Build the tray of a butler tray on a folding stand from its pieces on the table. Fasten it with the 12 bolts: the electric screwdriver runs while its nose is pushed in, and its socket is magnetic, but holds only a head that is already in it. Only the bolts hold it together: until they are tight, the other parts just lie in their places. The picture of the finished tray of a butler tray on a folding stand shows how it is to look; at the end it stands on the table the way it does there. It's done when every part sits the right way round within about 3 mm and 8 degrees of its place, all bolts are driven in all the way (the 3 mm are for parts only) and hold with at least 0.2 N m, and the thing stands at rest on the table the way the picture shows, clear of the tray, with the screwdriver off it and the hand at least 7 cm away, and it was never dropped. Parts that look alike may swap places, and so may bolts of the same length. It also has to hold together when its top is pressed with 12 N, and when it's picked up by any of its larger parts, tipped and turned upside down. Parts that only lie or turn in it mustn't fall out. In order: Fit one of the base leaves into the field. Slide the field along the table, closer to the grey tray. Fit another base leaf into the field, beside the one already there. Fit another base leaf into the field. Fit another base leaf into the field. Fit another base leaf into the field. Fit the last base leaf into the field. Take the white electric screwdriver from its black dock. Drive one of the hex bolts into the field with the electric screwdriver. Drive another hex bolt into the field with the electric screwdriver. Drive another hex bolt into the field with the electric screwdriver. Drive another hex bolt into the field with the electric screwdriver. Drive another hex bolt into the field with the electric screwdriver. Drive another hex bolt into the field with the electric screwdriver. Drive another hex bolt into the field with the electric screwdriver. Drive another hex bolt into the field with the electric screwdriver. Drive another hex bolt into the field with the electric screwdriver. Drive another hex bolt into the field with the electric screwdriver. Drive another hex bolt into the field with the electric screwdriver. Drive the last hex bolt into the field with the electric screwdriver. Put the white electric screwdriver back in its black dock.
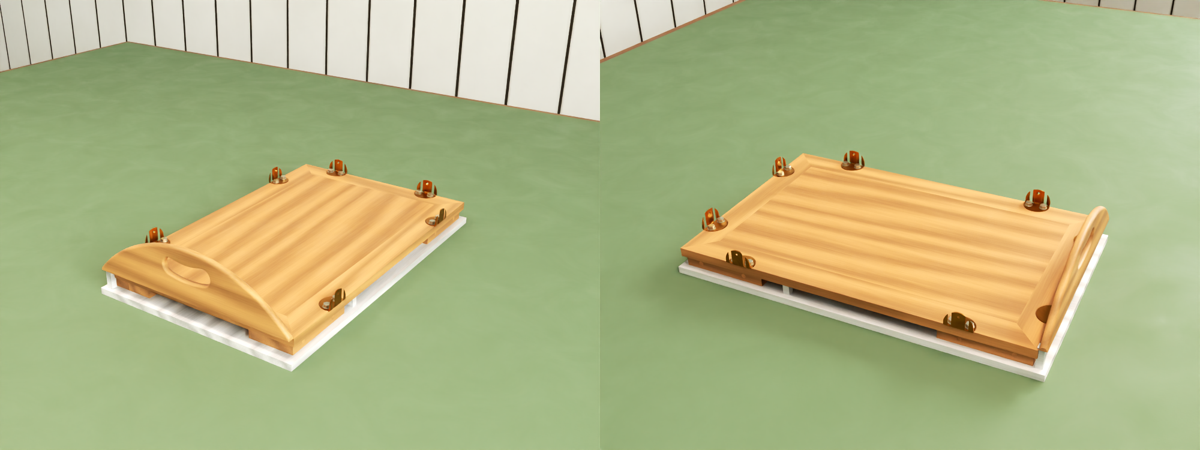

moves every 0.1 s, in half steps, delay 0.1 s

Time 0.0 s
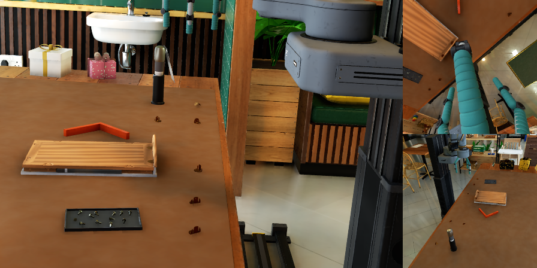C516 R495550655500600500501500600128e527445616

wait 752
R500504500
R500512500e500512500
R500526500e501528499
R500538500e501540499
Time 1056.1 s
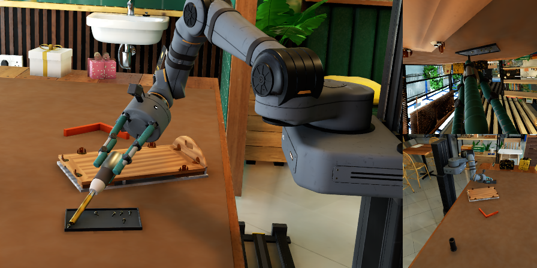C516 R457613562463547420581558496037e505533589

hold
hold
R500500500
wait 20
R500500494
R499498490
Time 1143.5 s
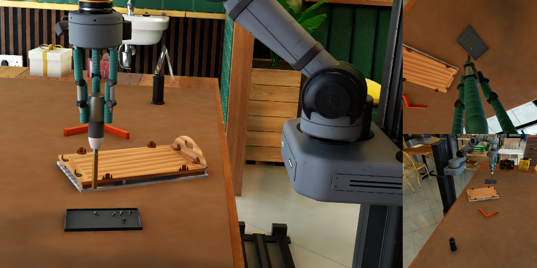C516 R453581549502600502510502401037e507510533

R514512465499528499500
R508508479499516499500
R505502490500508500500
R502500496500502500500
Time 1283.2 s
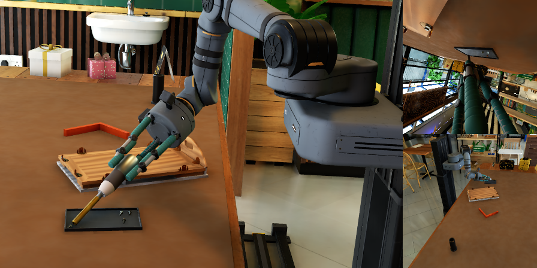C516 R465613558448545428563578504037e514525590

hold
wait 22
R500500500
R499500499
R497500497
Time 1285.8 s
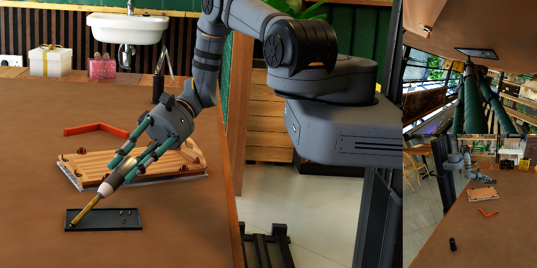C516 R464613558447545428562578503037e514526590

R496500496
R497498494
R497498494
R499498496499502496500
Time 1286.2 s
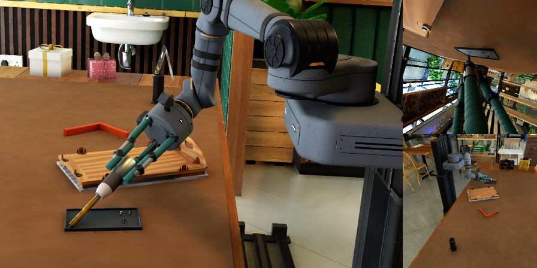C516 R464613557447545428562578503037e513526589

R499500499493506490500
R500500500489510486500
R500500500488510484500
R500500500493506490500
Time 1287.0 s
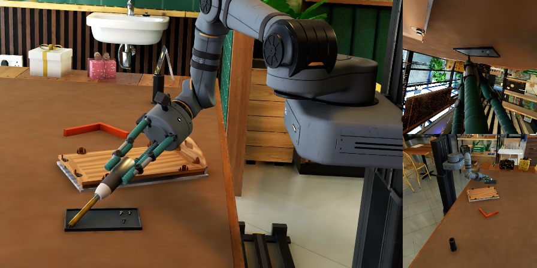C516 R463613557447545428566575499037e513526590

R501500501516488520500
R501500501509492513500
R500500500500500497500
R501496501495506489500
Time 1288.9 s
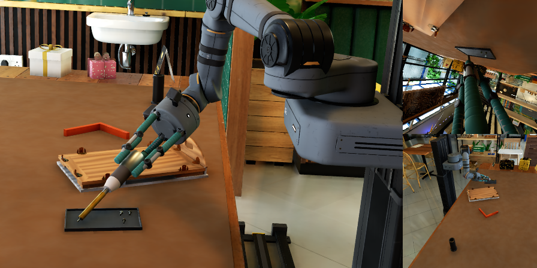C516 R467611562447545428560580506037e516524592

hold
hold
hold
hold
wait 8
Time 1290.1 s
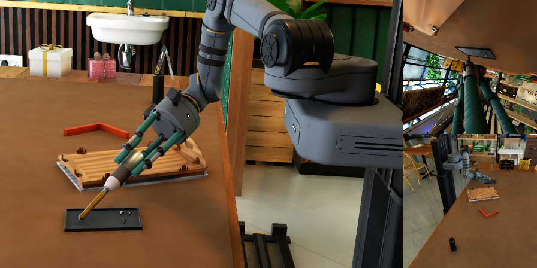C516 R467611562447545428560580506037e516524592

hold
hold
hold
hold
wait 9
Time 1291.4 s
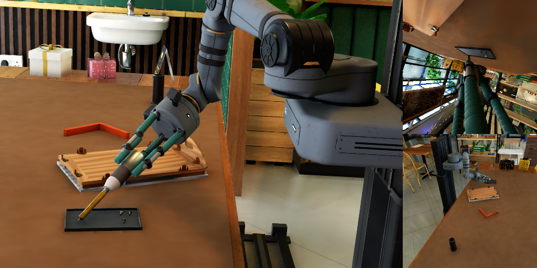C516 R467611562447545428560580506037e516524592

hold
hold
hold
hold
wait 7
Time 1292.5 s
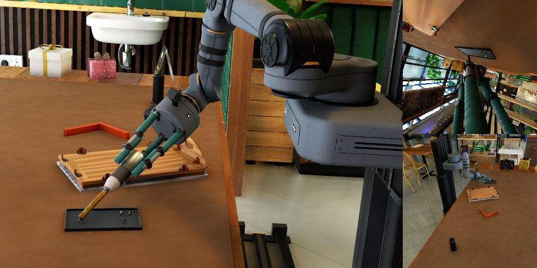C516 R467611562447545428560580506037e516524592

hold
hold
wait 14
R498492504500500500500
R495480513504500499500
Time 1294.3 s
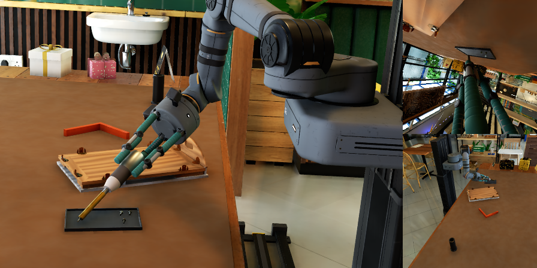C516 R467611562447545428560580506037e516524592

R491462522510500496500
R483448532513498493500
R478438540519496491500
R473430550523496489500
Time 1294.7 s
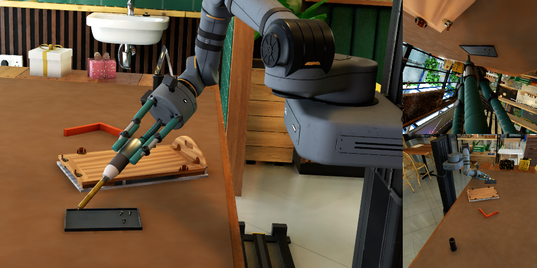C516 R465604566449552431563577512037e516515589

R473432556527496488500
R473442556529496487500
R466452554529496487500
R461458555529496487500
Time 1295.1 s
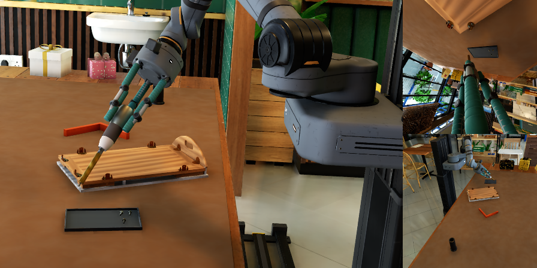C516 R460590578458570442570566529037e513500581

R460462554529496487500
R462468553532496487500
R462474553532494487500
R462480553530494485500
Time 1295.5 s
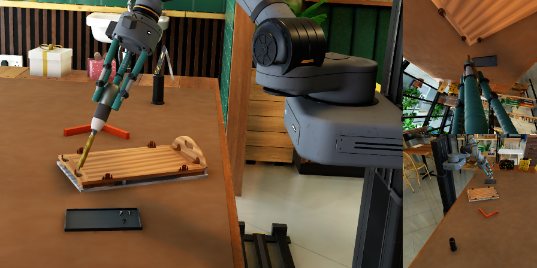C516 R451582590469586459575548545037e506495577

R460486551527494485500
R459488547527494485500
R459492547530494485500
R457496548530494485500
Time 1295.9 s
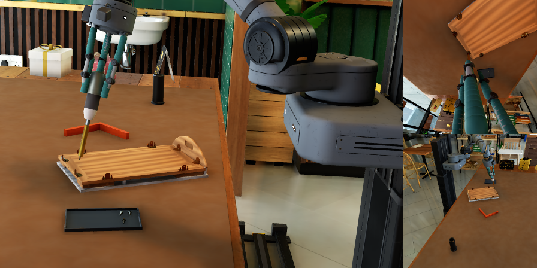C516 R443579601483596478577527557037e496496576

R459502555526492487500
R463504565520492489500
R472506570513492493500
R479504569507494496500
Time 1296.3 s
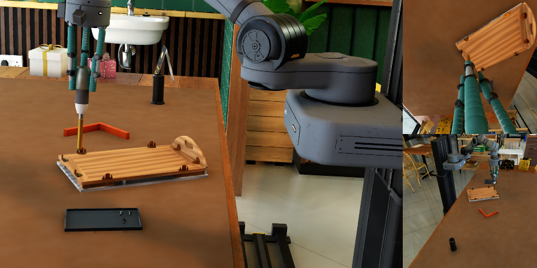C516 R434579613495600497576506565037e485501580

R487502556504496499500
R492500541501496501500
R494500522
R497498508
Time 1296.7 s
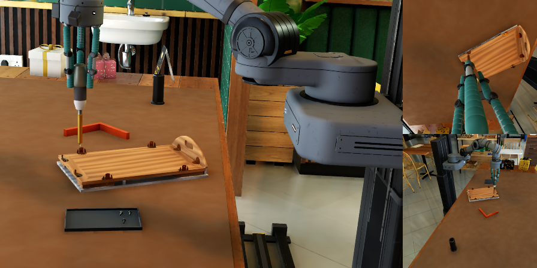C516 R431580625498600500573501568037e480507590

hold
hold
hold
hold
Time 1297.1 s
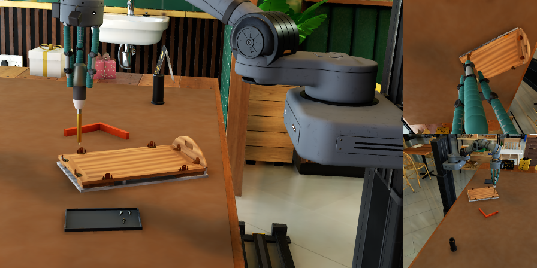C516 R430580626497600500573502568037e480507591

hold
hold
hold
hold
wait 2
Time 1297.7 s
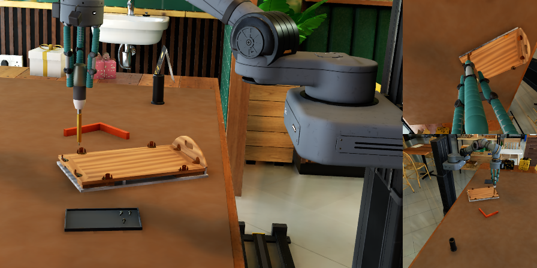C516 R430580626497600500573502568037e480507591

hold
hold
hold
hold
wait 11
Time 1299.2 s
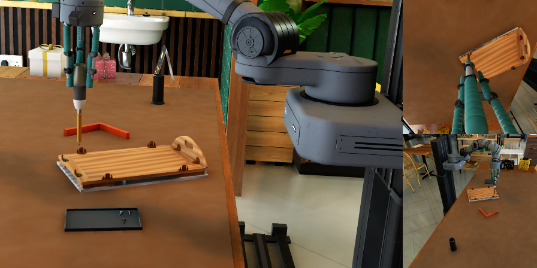C516 R430580626497600500573502568037e480507591

hold
hold
hold
hold
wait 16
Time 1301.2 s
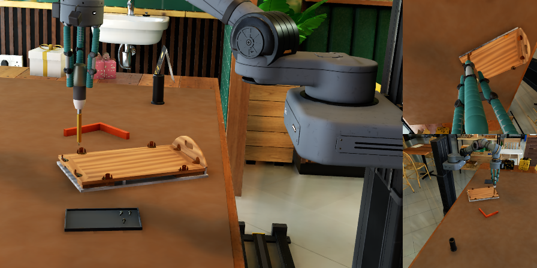C516 R430580626497600500573502568037e480507591

hold
hold
hold
hold
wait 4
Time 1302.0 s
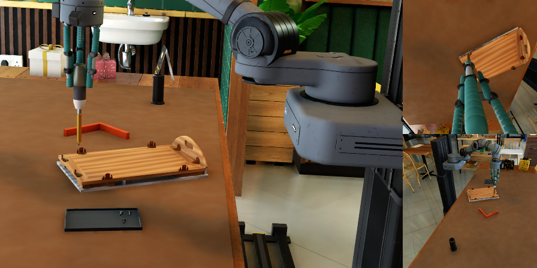C516 R430580626497600500573502568037e480507591

hold
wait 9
R501502499
R503506497
R504508496
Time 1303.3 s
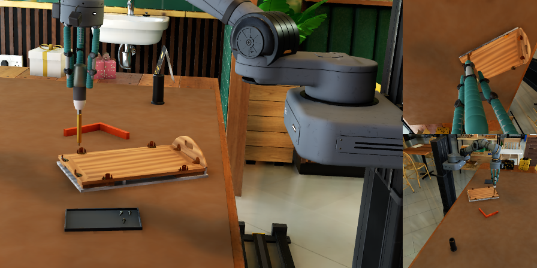C516 R430581626497600500573502568037e480507591

R504508496
R503508497e500510492
R500508497501500499500
R500508500
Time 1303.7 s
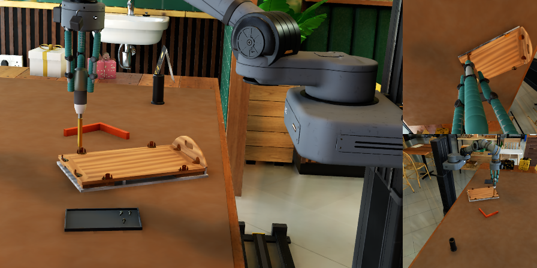C516 R431583625497600500573502568037e480508590

R500506500
R500504500
R500502500
R499502501
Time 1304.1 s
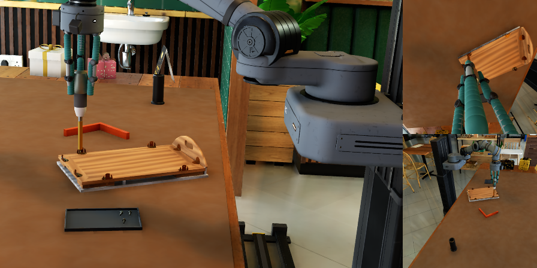C516 R431585625498600501573501568037e480509589

R499502501
R500504500
R501506499
R501506499
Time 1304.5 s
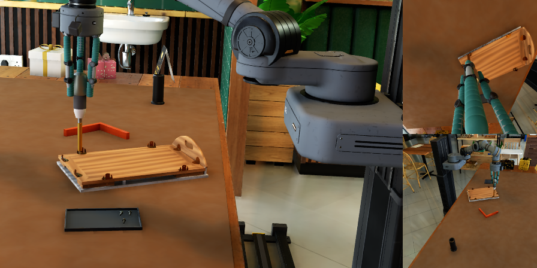C516 R431586626498600501573501568037e479510589

R500504500
hold
R500504500
R500504500
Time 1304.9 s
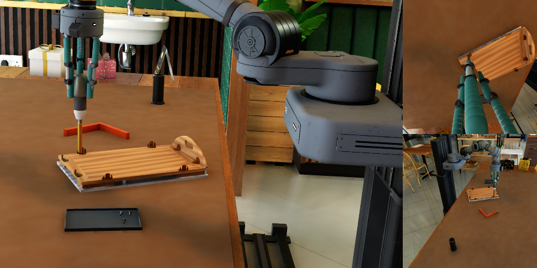C516 R431586625498600501573501568037e479511589

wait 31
R499506501
R500508503
R501508501
R501508501
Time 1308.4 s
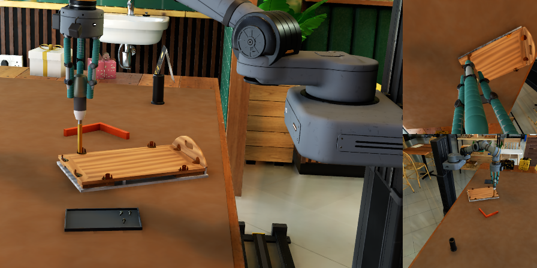C516 R431587626498600501573501568037e479511590

R500510500
R500510503
R500510503
R501510501
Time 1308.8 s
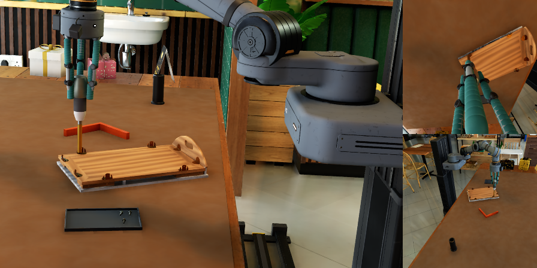C516 R431587626497600501573502568037e479511590

hold
hold
R500510500
hold
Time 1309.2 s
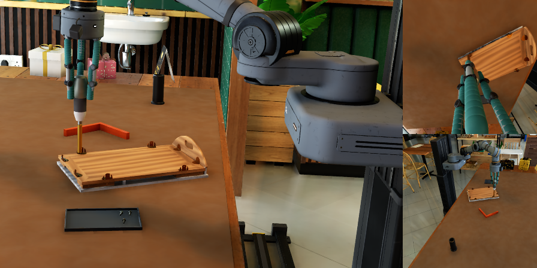C516 R431587625497600501573502568037e479511589

R500510500500500500500
hold
R501510501
hold
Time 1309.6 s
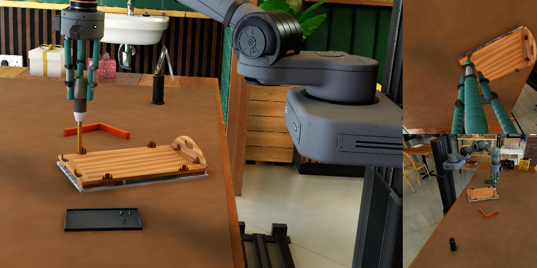C516 R431588625497600501573502568037e479511589

R500512500
hold
hold
hold
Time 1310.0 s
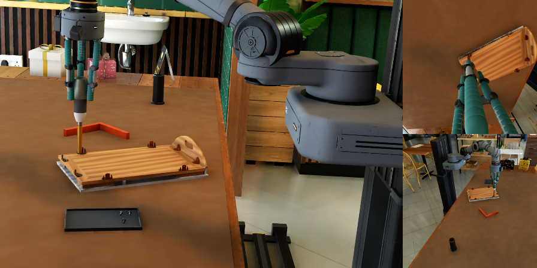C516 R431588625497600501573502568037e480511589

hold
hold
hold
hold
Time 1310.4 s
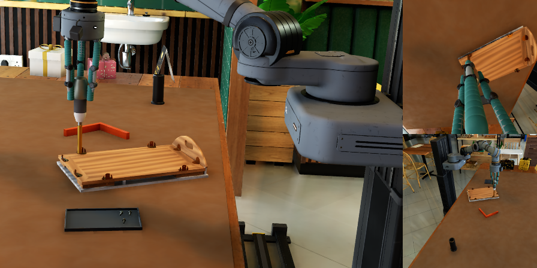C516 R431588625497600501573502568037e480511589

hold
hold
hold
hold
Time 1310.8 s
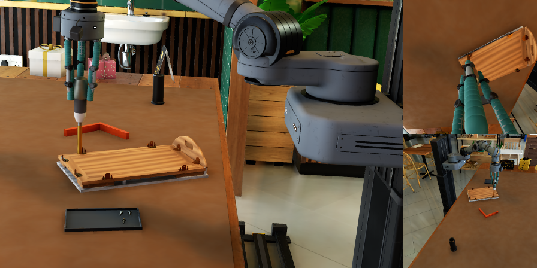C516 R431588625497600501573502568037e480511589

hold
hold
hold
hold
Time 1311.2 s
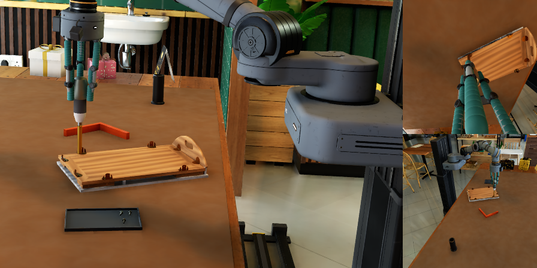C516 R431588625497600501573502569037e479511589

hold
hold
hold
hold
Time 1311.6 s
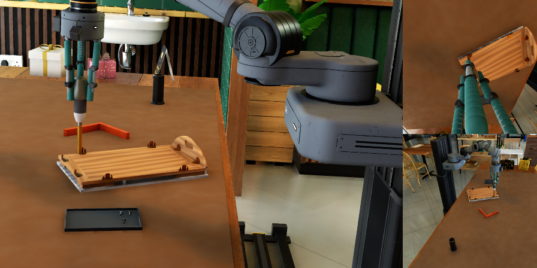C516 R431588625497600501573502568037e479511589

hold
hold
hold
R499504501
R499496501
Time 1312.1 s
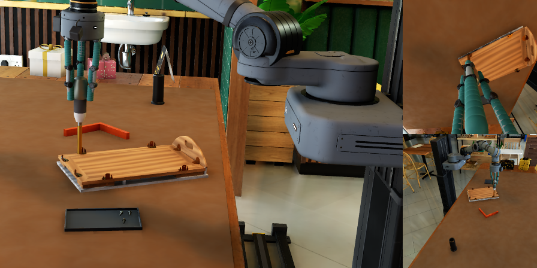C516 R431588625497600501573502568037e479511589

R499492501500498500500
R500494500500496500500
R500492500500494500500
R500492500501492501500
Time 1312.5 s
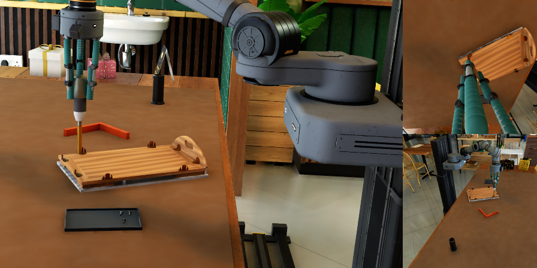C516 R431587626498600500572501570037e479511590

hold
R501498499500502500500
R500498500500504500500
R500496500500500500500
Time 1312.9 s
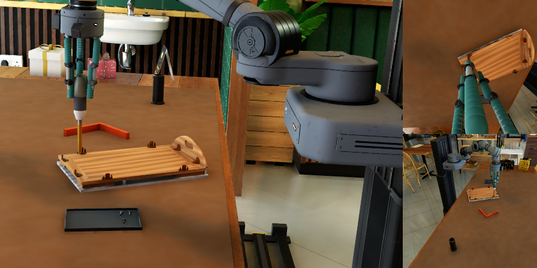C516 R431587625498600501571501571037e480510589

R500494500
hold
hold
hold
hold
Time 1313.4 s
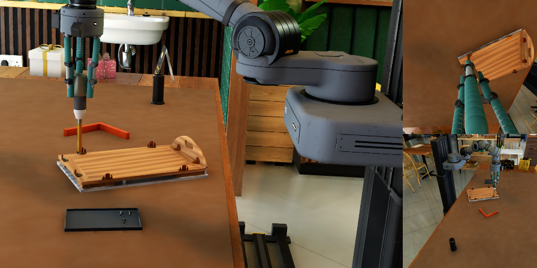C516 R431586626498600501570501571037e479510590

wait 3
R500492500
R501484501
R501476504
R501474507
R498476507
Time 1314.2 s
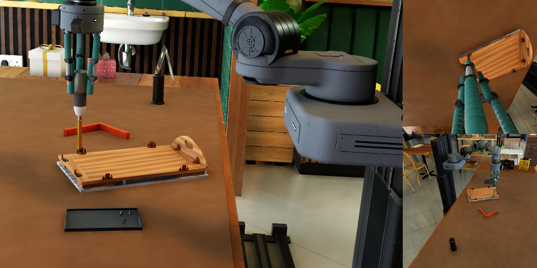C516 R431583626497600501570501571037e480509590

R497478506
R499486501
hold
hold
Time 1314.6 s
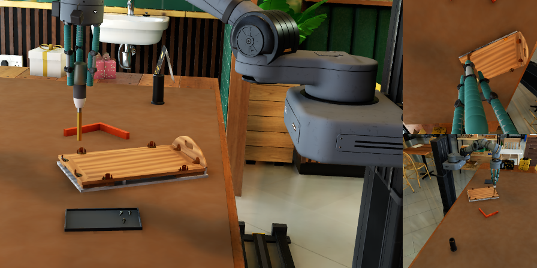C516 R430579627497600501570501571037e480507592

hold
R500498500
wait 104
R503498492
R509498480
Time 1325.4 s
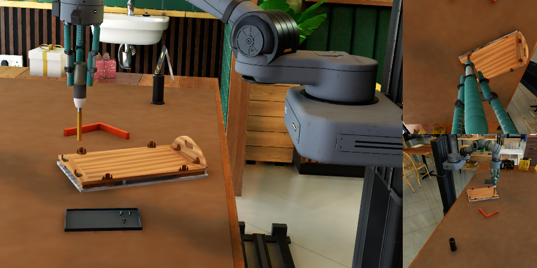C516 R430579627497600501570501571037e480507592

R517496462
R527496444501500499500
R535492429
R541490418
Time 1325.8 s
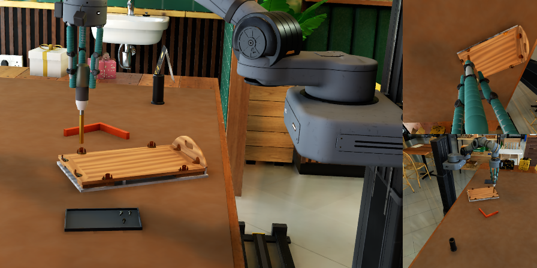C516 R434579620497600501570502571037e483503583

R541490415500498497500
R539492414e539472428
R538494415
R538496415
